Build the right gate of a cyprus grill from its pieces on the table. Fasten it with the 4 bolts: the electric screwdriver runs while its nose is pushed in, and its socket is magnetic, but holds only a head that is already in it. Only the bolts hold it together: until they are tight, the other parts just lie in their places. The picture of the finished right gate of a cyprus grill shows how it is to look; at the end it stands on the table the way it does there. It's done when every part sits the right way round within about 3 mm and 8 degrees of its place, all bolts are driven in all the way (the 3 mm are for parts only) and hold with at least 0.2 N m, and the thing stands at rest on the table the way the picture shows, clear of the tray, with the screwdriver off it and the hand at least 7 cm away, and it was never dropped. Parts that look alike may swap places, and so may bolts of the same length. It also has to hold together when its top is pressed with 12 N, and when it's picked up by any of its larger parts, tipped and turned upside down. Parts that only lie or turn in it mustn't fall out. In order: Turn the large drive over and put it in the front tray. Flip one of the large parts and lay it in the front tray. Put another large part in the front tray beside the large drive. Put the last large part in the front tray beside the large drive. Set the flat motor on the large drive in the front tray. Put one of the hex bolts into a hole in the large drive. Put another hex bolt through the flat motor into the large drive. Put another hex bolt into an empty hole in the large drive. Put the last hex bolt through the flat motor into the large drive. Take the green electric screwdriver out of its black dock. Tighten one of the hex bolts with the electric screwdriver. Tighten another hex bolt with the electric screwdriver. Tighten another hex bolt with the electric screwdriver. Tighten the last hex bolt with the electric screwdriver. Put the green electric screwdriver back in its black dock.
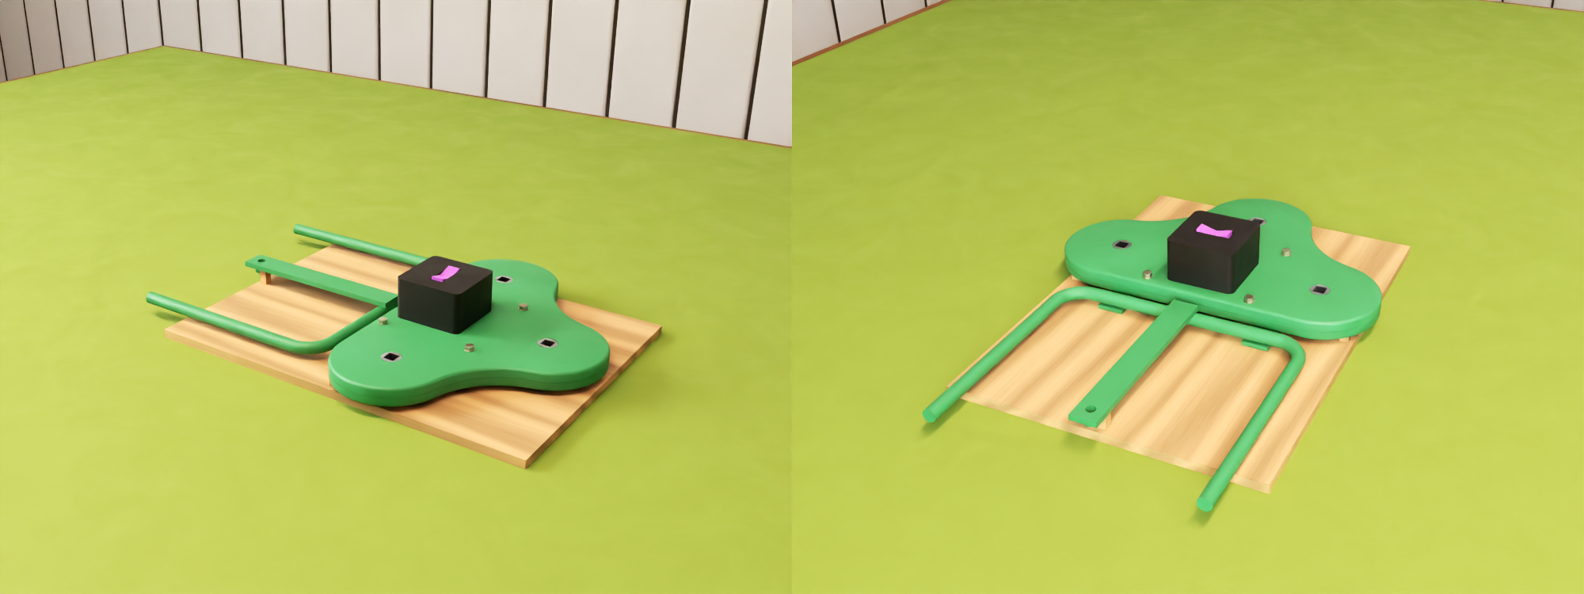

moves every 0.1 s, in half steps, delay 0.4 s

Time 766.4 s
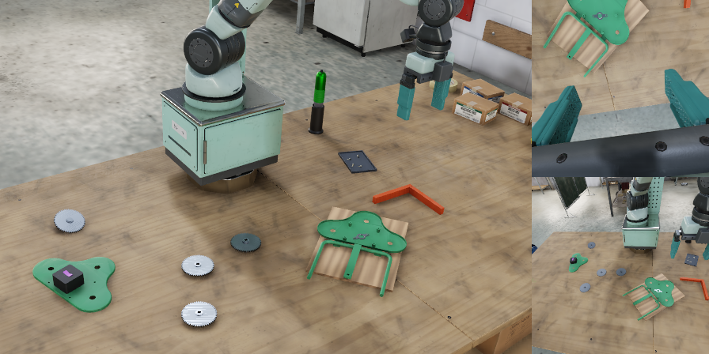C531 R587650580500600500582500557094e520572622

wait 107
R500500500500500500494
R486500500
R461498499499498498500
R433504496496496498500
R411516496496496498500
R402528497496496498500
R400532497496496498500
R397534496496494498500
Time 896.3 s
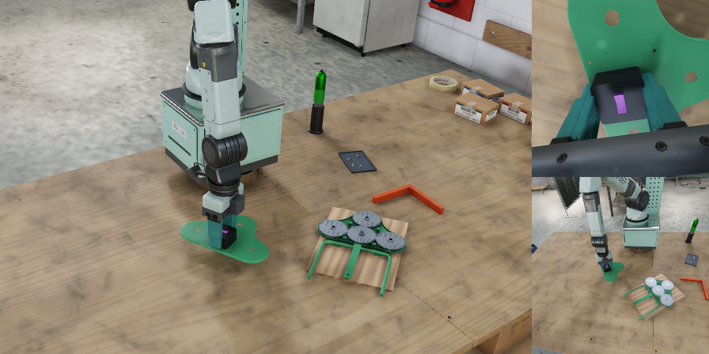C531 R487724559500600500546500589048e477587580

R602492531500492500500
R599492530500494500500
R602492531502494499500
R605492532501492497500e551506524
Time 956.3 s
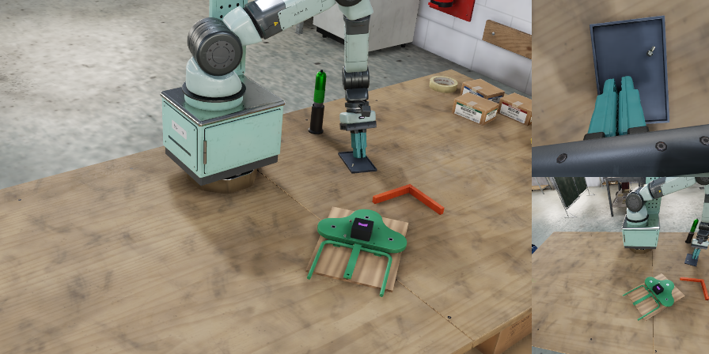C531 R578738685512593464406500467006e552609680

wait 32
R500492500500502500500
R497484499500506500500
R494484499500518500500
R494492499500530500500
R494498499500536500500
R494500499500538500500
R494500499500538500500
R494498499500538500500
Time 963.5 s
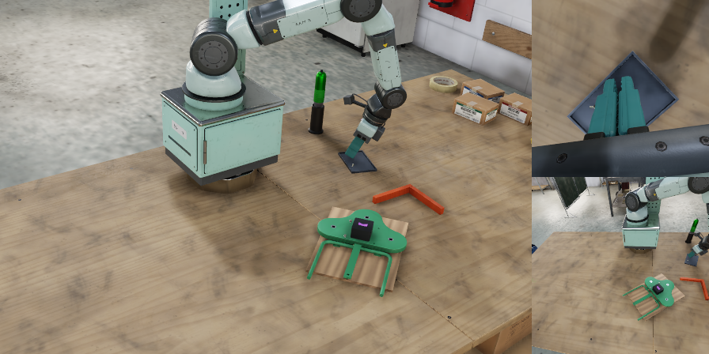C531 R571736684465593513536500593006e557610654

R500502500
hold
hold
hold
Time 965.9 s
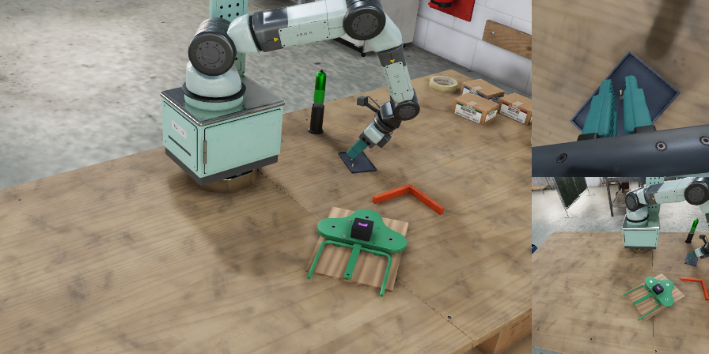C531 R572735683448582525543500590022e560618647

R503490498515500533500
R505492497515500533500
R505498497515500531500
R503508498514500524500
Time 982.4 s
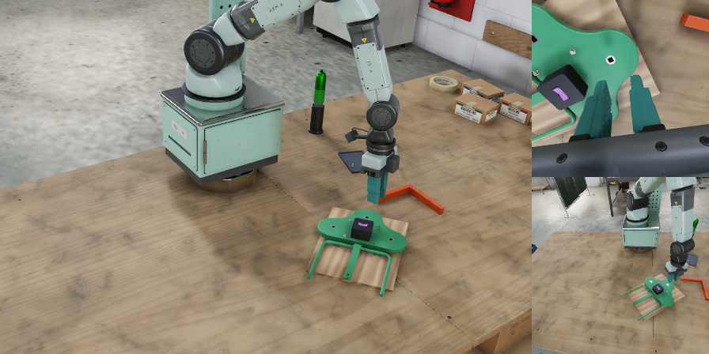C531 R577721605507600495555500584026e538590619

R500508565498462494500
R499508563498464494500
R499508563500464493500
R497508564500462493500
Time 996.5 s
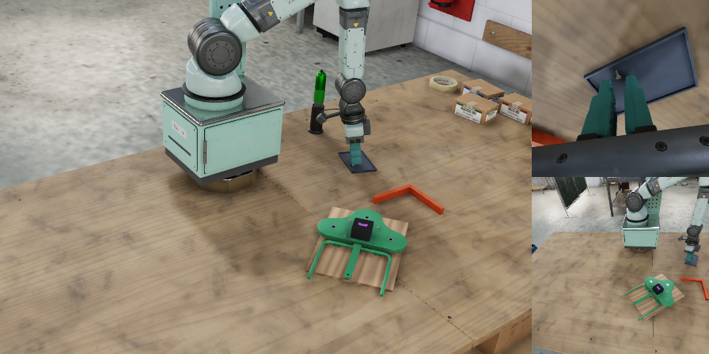C531 R574736674516599499504500600022e548598674

R497494499499492539500
R496494498499494539500
R497494499499494539500
R497494499496492538500
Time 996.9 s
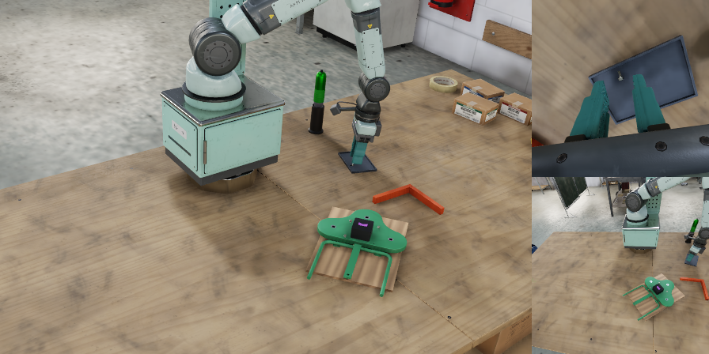C531 R574734674487599499498500600030e550600669

R497494499496492538500
R498494501496492538500
R498496501495492539500
R498496501495492539500
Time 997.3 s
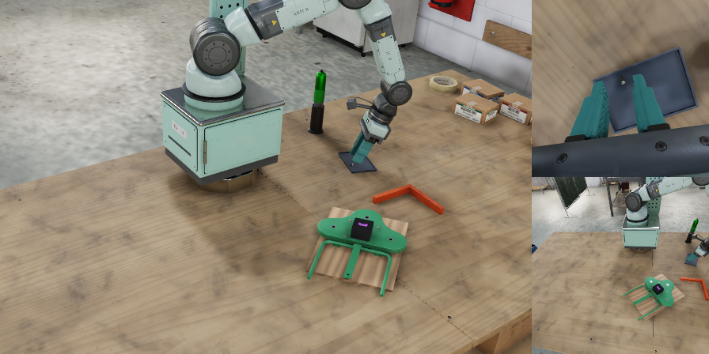C531 R573733674460592497492500600030e555607666

R497498499495492539500
R497498499494492538500
R496500501494492538500
R497502502494492538500
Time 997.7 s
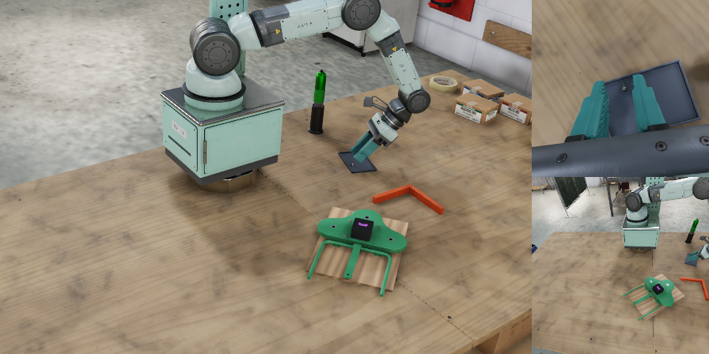C531 R573732674437577491486500599030e560621667

R497502502491492537500
R498506501494494530500
R499514498496496519500
R499512498498498511500
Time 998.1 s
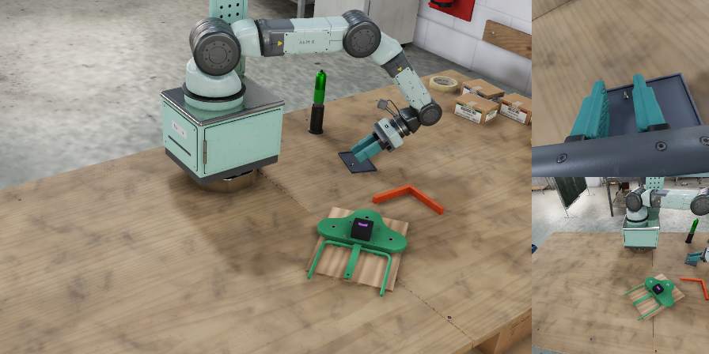C531 R573731674419556484481500598030e562639669

R498506501
hold
hold
hold
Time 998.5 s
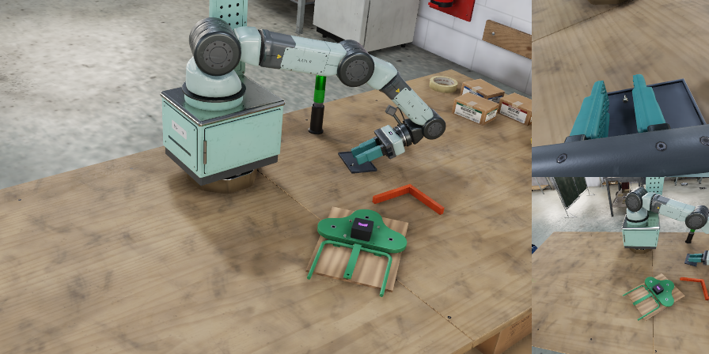C531 R572733674410539479477500597030e561660671

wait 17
R497502499500500500483
R490506499500502500500
R487508499
R492510498500502500500
R494510499
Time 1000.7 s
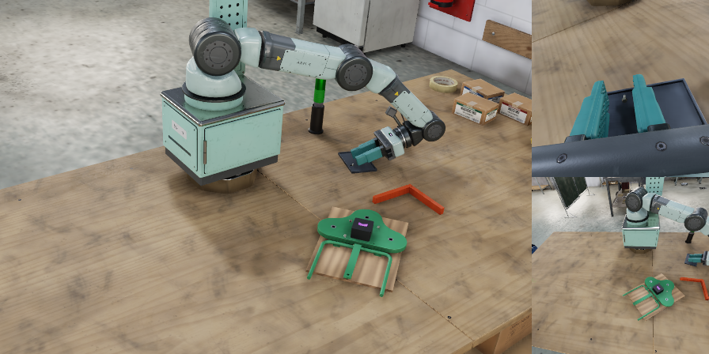C531 R572733674410538479477500597030e561663671

R497510499
R498508501
hold
R501502502
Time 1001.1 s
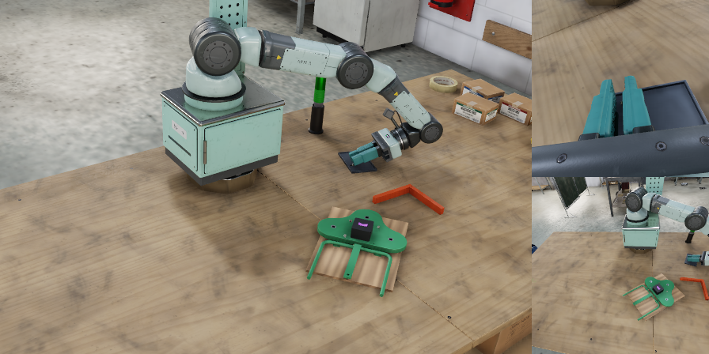C531 R570734674410538480478500598013e561662671

R500500500500500500488
R500500500
hold
hold
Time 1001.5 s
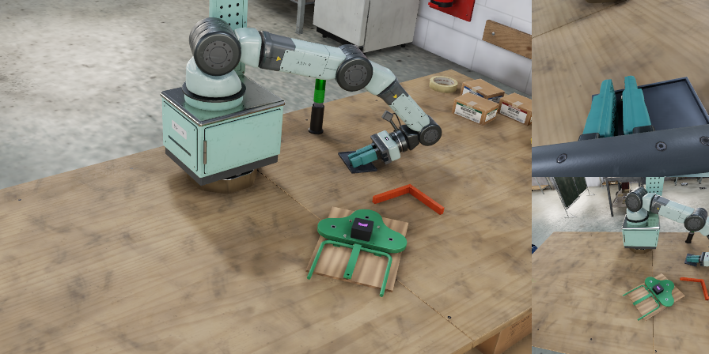C531 R570736674410538480478500598013e561663670

hold
hold
hold
hold
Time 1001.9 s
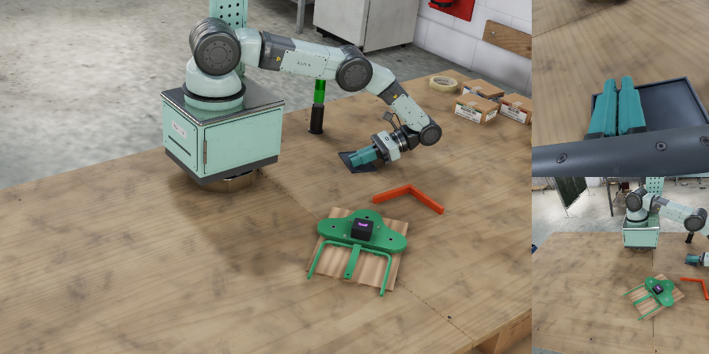C531 R570736674410538480478500598006e561663671

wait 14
R500494493501498497500
R500480481500492493500
R500470464503484486500
R499470451505476482500
R499472441508472480500
R501476437510470479500
R504482433510468479500
R504488433510468479500
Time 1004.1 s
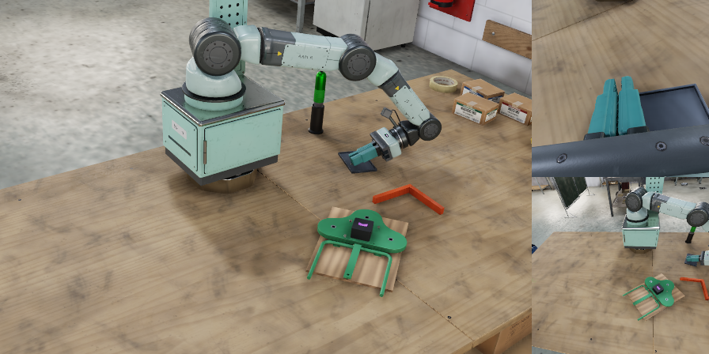C531 R570733670413543475473500596006e562653671

R504490433511470481500
R504490433514470481500
R503490431514470481500
R503490431516468480500
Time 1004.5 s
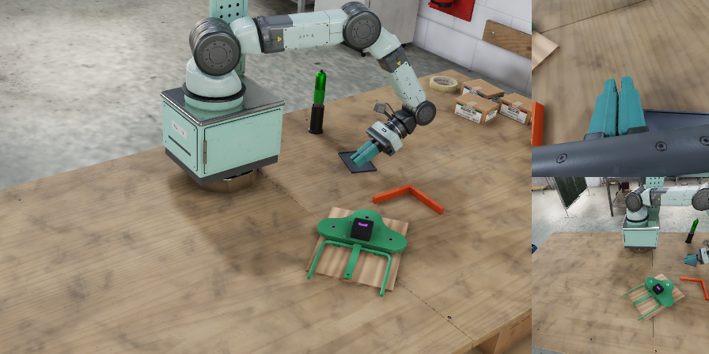C531 R570728657427557461453500588006e562632670

R502492434515470483500e480438477
R500492431516470485500
R499492433517470486500
R502490434520470487500
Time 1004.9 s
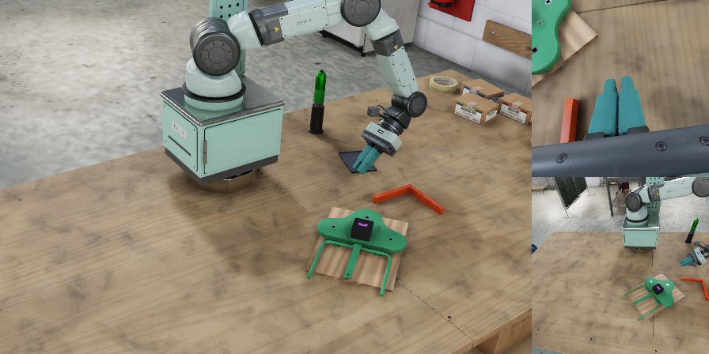C531 R571726642446570453434500576006e559616665

R503490431520470487500
R503492431519470490500
R501492430519470490500
R503490431522470490500
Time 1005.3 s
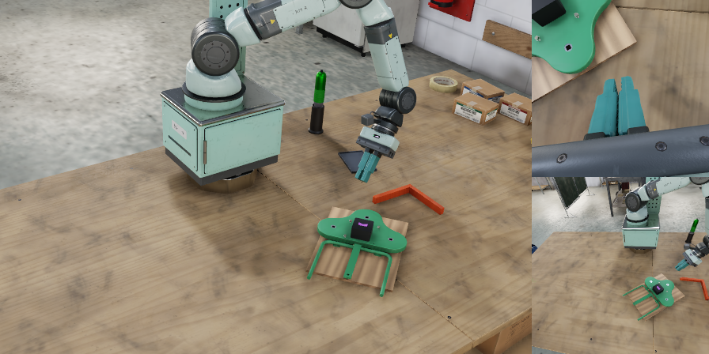C531 R571724628465581453419500559006e554604659

R504490433522470490500
R504492430522470493500
R504494430523470495500
R505494432524470496500
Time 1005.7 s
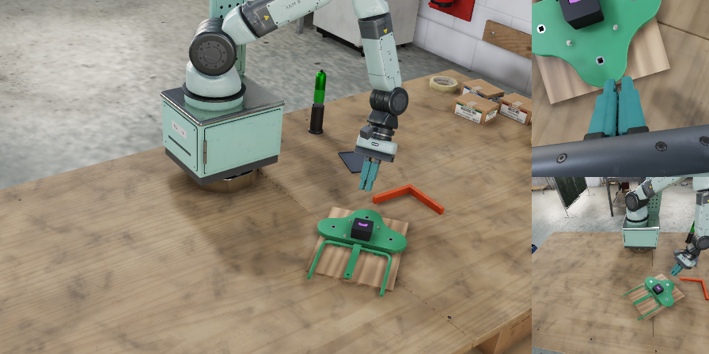C531 R571723613482590460408499539006e549595646

R504498433522470497500
R504502433522470497500
R504508433523470499500
R505516432524470501500
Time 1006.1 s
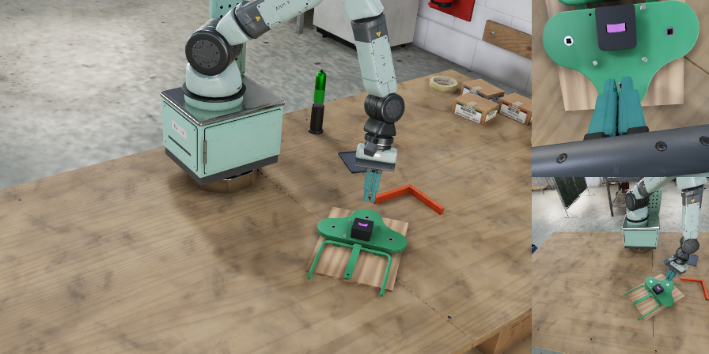C531 R572721599494596473402499518006e542591626

R505528439523472502500
R503536450517478501500
R501538466510484501500
R501538483506492501500
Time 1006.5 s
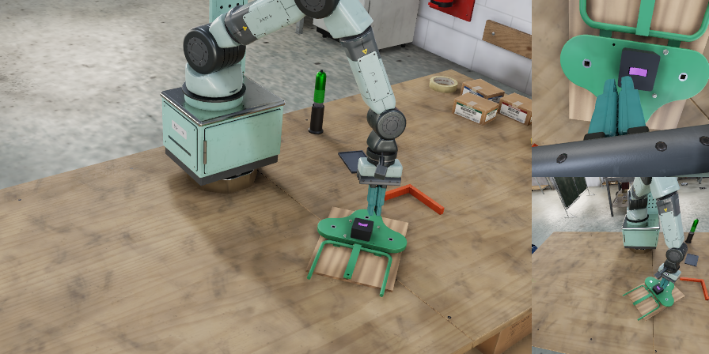C531 R573721584500599489400499496006e529594600

R499528496
R500514500
hold
hold
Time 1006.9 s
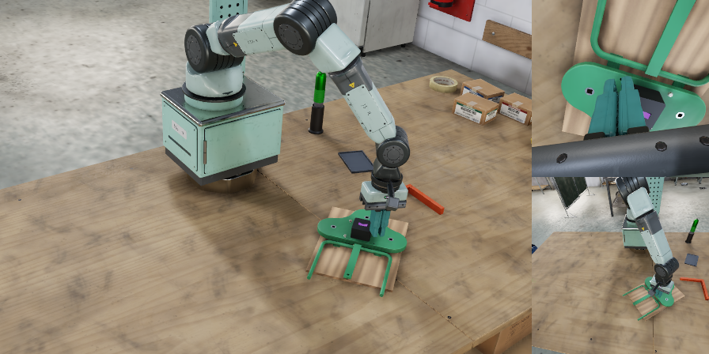C531 R574728574499600502402500479006e522607583

R500500500
hold
hold
hold
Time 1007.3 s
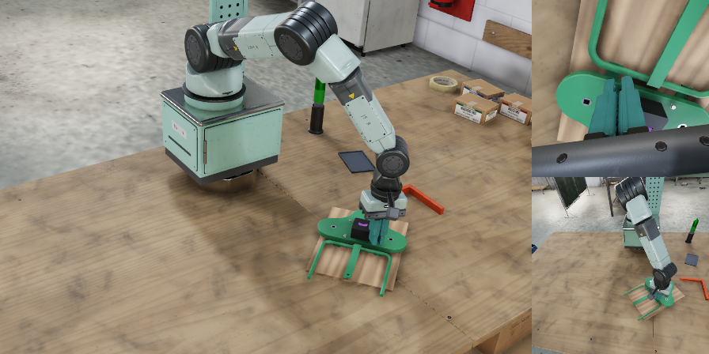C531 R574732573499600502402499479006e523610582

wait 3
R502502499
R502506496
R502506496
R501506497
R502506499
hold
R500504500
hold
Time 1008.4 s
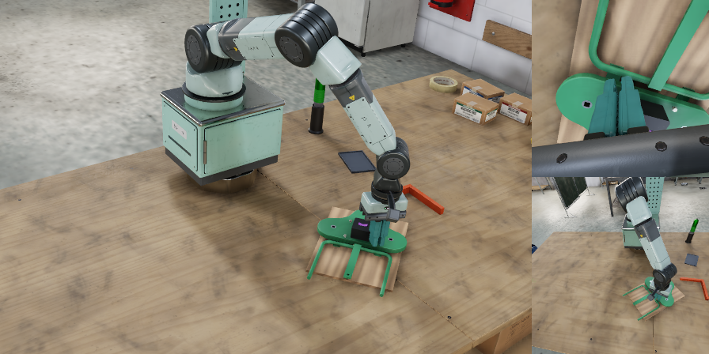C531 R574733573499600503402499479006e523611582

hold
R500502500
hold
hold
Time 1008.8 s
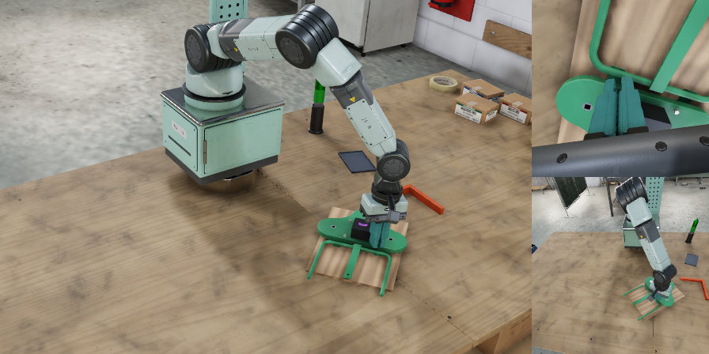C531 R574734573499600502402499479006e523612582

hold
hold
hold
hold
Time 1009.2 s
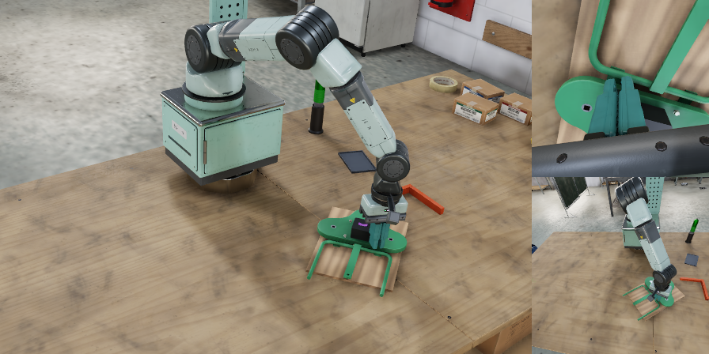C531 R574734573499600502402499479006e523613582

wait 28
R500502500
R499504498500500500509
hold
R499502498500500500514
R499500498500500500503
hold
R501500502
hold
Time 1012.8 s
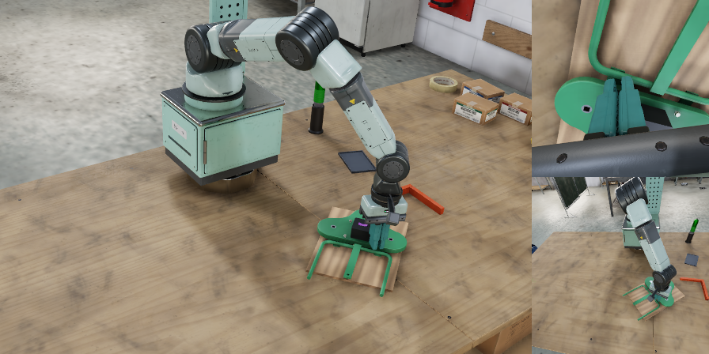C531 R574734572499600503402500479013e523613582

hold
R500500500500500500504
hold
R500496500
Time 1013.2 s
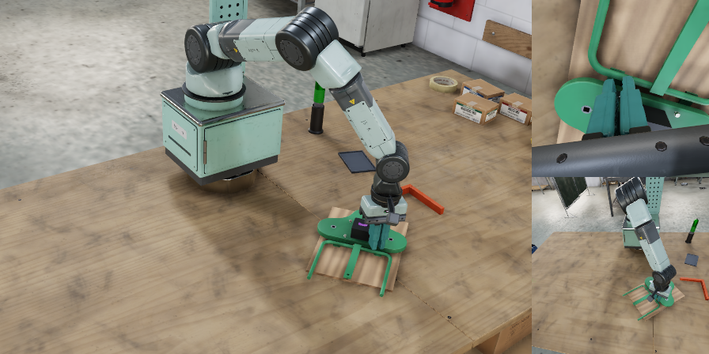C531 R574734572499600503402500479008e523613581

R500482500
R500464500
R497452509
R495448525
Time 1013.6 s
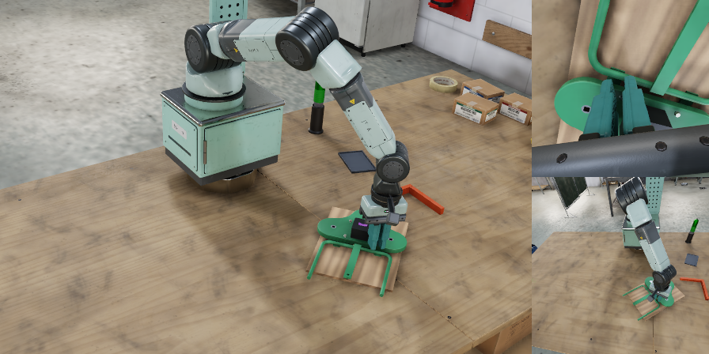C531 R574734572499600503402500479012e523613582

R494448552
R491450578500498500540
R488458594
R485466601
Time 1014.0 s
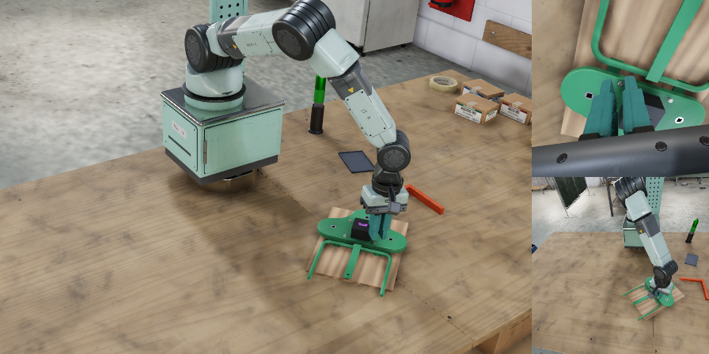C531 R574727574499600503402500479012e521608583

R483470602
R483468602
R484466606500498500500
R483468602
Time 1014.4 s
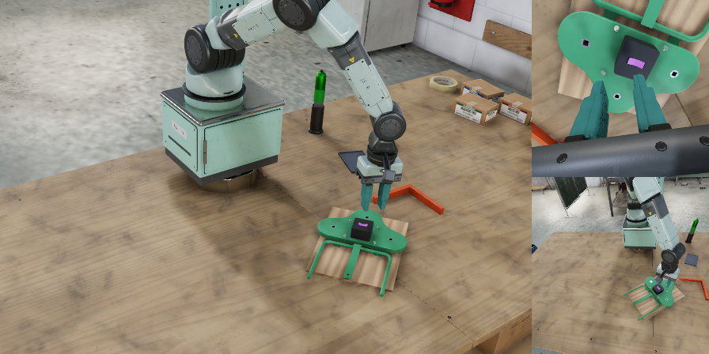C531 R571717591500600502403500478038e521595591

R483466605
R482466600
R484466599500498500500
R486468598
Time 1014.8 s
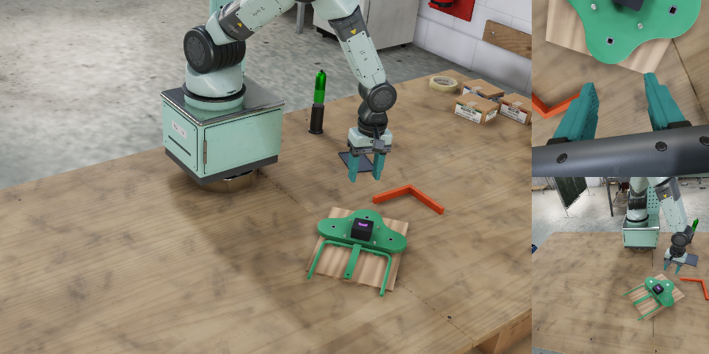C531 R568710613500600502403500477052e523585604

R483468602
R482468603501498502500
R484466599
R485464601
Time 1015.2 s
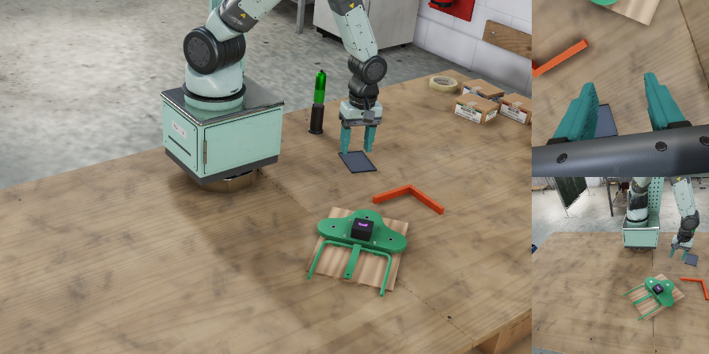C531 R564703634500600501403500476052e523576618

R486466603
R486470605500498500500
R486470605
R484466606
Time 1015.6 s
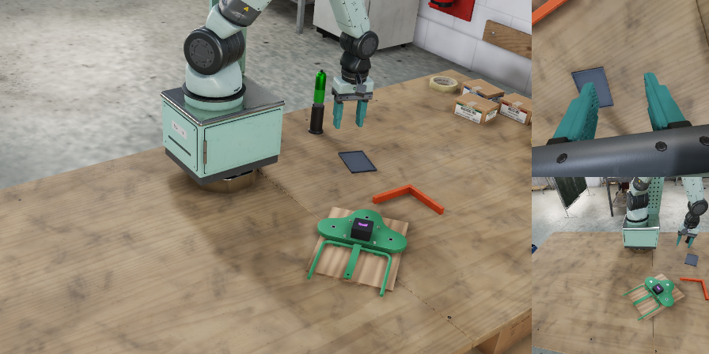C531 R561696655500600501403500475052e521570630

R485466604
R485466608500498500500
R486466603
R485466604
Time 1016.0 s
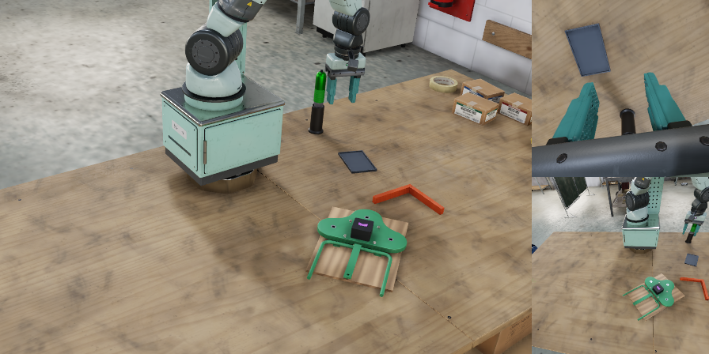C531 R558689678500600501403500475052e519567642

R485470604
R483478602500498500500
R484498599
R485520589
